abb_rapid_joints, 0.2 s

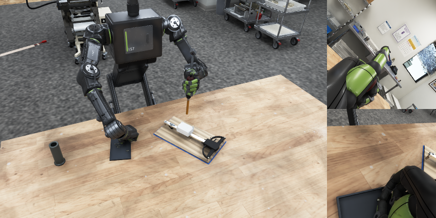R joints 80 21 -115 36 139 -91 -113, 503 -215 -4, -17 -11 -98, -55 84 0, 0, tips 18 40 103, 19 54 105, 7 43 69, -10 40 61, -21 39 55. L joints 33 22 -30 110 20 -28 108, 576 27 311, 34 -93 11, -93 -35 -8, 0, tips 66 -95 79, 21 -40 77, 5 -33 69, -11 -33 68, -29 -47 76. Torso joints 360. Base. Camera 1402 -387 907, -73 30 -62, 38 93 1
T_ROB_R: MoveAbsJ [80.3,21.1,-114.8,36.4,138.9,-90.8,-112.6], vmax, fine, tool0;
T_ROB_R: g_MoveTo 0.0;
T_ROB_R: Set_thumb [18.1,40.3,103.4];
T_ROB_R: Set_index [19.2,54.4,105.0];
T_ROB_R: Set_middle [6.6,43.4,69.1];
T_ROB_R: Set_ring [-9.7,40.0,61.2];
T_ROB_R: Set_little [-20.6,39.1,55.4];
T_ROB_L: MoveAbsJ [33.0,22.5,-29.7,109.6,19.8,-27.6,107.9], vmax, fine, tool0;
T_ROB_L: g_MoveTo 0.0;
T_ROB_L: Set_thumb [66.2,-94.8,78.8];
T_ROB_L: Set_index [21.3,-40.2,76.9];
T_ROB_L: Set_middle [4.8,-33.4,69.1];
T_ROB_L: Set_ring [-11.0,-32.9,68.4];
T_ROB_L: Set_little [-28.8,-46.8,76.1];
Set_torso [359.8];
Set_base [0.0,0.0,0.0];

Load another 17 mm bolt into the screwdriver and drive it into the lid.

T_ROB_R: MoveAbsJ [80.3,21.2,-114.9,36.6,138.9,-90.7,-112.4], vmax, fine, tool0;
T_ROB_R: Set_thumb [18.1,42.3,103.4];
T_ROB_R: Set_index [19.2,52.4,105.0];
T_ROB_R: Set_middle [6.6,43.4,66.1];
T_ROB_R: Set_ring [-9.7,40.0,58.2];
T_ROB_R: Set_little [-20.5,38.9,53.8];
T_ROB_L: MoveAbsJ [33.2,22.6,-29.8,109.7,19.9,-27.9,107.8], vmax, fine, tool0;
T_ROB_L: Set_thumb [64.0,-95.8,80.3];
T_ROB_L: Set_index [21.7,-40.9,73.7];
T_ROB_L: Set_middle [4.9,-35.5,65.4];
T_ROB_L: Set_ring [-11.1,-34.8,65.4];
T_ROB_L: Set_little [-28.9,-46.6,74.6];
Set_base [-0.1,-0.2,0.0];
